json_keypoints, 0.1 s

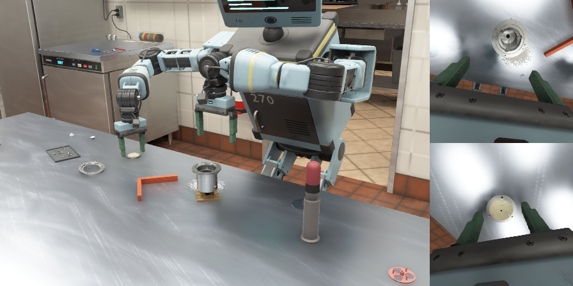R 405 -445 24, 1 0 -100, 97 -24 1, 70. L 469 10 193, 0 -1 -100, 0 -100 1, 110. Base. Camera 1468 798 630, -74 -58 -34, -61 79 -3
{"right": {"points": [403.8, -445.6, 143.6, 361.5, -434.1, 23.2, 448.8, -456.0, 24.0]}, "left": {"points": [469.7, 11.3, 312.7, 469.7, -54.5, 193.2, 469.3, 75.5, 192.3]}, "base": [0.0, 0.0, 0.000]}

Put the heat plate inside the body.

{"right": {"points": [403.1, -443.7, 136.6, 361.0, -433.0, 16.0, 448.2, -455.2, 17.2]}, "left": {"points": [469.6, 11.4, 312.8, 469.6, -54.5, 193.3, 469.2, 75.5, 192.3]}, "base": [0.0, 0.2, 0.000]}
